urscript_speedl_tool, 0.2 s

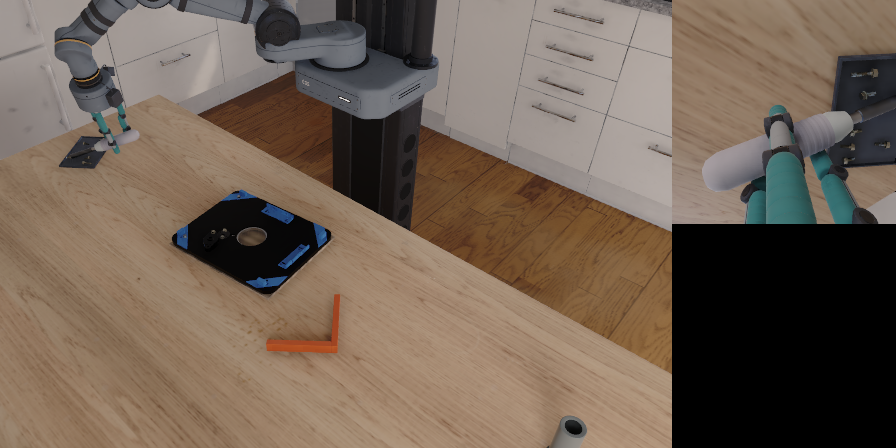R -587 840 1361, 4 98 21, -81 16 -56, 45. Base. Camera 1651, 0 64 77, 100 0 0

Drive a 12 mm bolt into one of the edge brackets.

speedl(in_tool([0.001, 0.001, 0.005, 0.00, 0.00, 0.00]), a=5)
rq_move(195)
set_base([0.000, 0.000, 0.00])
